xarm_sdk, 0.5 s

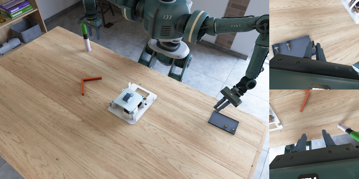R 329 -310 266, 0 0 -100, 0 -100 0, 53. L 249 496 62, 64 -37 -67, -49 -87 0, 13. Base. Camera 1103 530 1027, -55 -38 -75, -57 82 0
right.set_servo_cartesian([329.0, -309.8, 265.6, 180.0, -0.1, -0.2])
right.set_gripper_position(406)
left.set_servo_cartesian([248.7, 496.1, 62.0, 179.6, -47.9, -29.3])
left.set_gripper_position(101)
base.move(0.0, 0.0, 0.0)

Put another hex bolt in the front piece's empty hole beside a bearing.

right.set_servo_cartesian([329.0, -309.8, 265.7, 180.4, 0.2, -0.2])
left.set_servo_cartesian([248.6, 496.0, 62.2, 179.7, -47.9, -29.4])
left.set_gripper_position(3)
base.move(0.0, -54.2, 0.0)
